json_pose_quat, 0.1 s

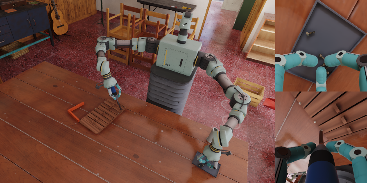R 460 -278 125, 6 45 -89, -96 -22 -18, 21, tips 0 -18 146, 17 9 146, -17 8 146. L 575 418 21, 0 0 -100, 60 80 0, 14, tips 0 15 132, 13 -8 133, -12 -7 132. Base. Camera 1290 244 997, -71 -30 -64, -45 89 8
{"right": {"position": [0.460, -0.278, 0.125], "rotation": [0.204, -0.772, 0.591, 0.118], "gripper": 0.021, "thumb": [0.000, -0.018, 0.146], "index": [0.017, 0.009, 0.146], "middle": [-0.017, 0.008, 0.146]}, "left": {"position": [0.575, 0.418, 0.021], "rotation": [0.001, -0.314, -0.949, 0.000], "gripper": 0.014, "thumb": [0.000, 0.015, 0.132], "index": [0.013, -0.008, 0.133], "middle": [-0.012, -0.007, 0.132]}, "base": [0.000, 0.000, 0.000]}

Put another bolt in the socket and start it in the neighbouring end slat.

{"right": {"position": [0.460, -0.278, 0.126], "gripper": 0.006, "thumb": [-0.002, 0.001, 0.136], "index": [-0.010, -0.003, 0.128], "middle": [0.010, -0.008, 0.126]}, "left": {"position": [0.572, 0.420, 0.010], "rotation": [0.001, -0.459, -0.889, 0.000], "index": [0.013, -0.007, 0.132]}}
